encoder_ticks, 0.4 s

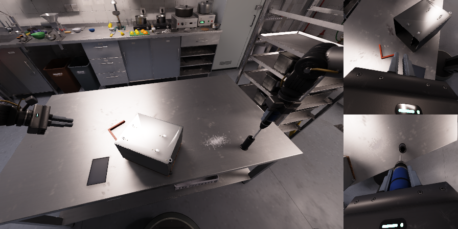R joints 117 50 -132 91 -69 17 -52, 533 -460 1069, 1 0 -100, 0 -100 0, 37. L joints 94 81 -104 96 -43 32 -140, 507 456 1078, 36 -65 -67, -93 -32 -19, 12. Torso joints 835. Base. Camera 131 -2 1531, 68 0 -73, -1 -100 0
3380,2613,550,3082,1264,2237,1458,37,3117,2974,868,3135,1559,2417,451,12,835,0,0,2048

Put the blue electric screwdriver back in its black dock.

3368,2624,541,3064,1275,2230,1433,0,3117,2975,868,3136,1559,2417,450,12,835,0,0,2048
